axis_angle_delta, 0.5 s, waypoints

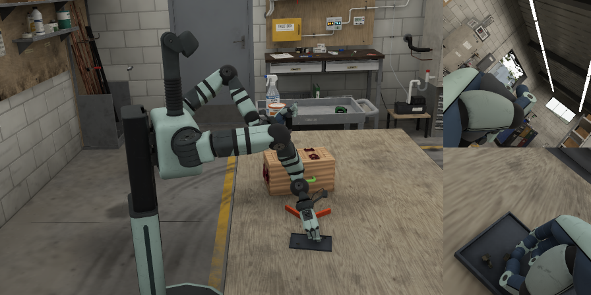R 493 -350 6, 28 -9 -96, -32 -95 0, 0, tips 15 33 89, 16 45 91, 5 38 53, -8 36 47. L 579 32 394, 76 -57 31, -52 -82 -24, 0, tips 33 -54 86, 17 -30 64, 5 -28 61, -7 -26 56. Base. Camera -135 -1635 892, 20 92 -34, 97 -23 -5

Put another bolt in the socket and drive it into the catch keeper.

right position: 0.0 0.1 0.8; rotation: -0.12 -0.99 -0.10 0.1; thumb: 0.1 0.7 -0.3; index: 0.2 -0.7 -0.4; middle: 0.0 0.0 0.0; ring: 0.0 0.0 0.0
left position: 0.0 0.0 0.1; rotation: 0.74 0.67 0.02 0.2; thumb: -0.4 -1.0 -0.6; index: 0.0 -0.7 -2.2; middle: 0.0 -1.1 -1.6; ring: 0.1 -1.1 -1.5
base: 0.0 0.0 0.0
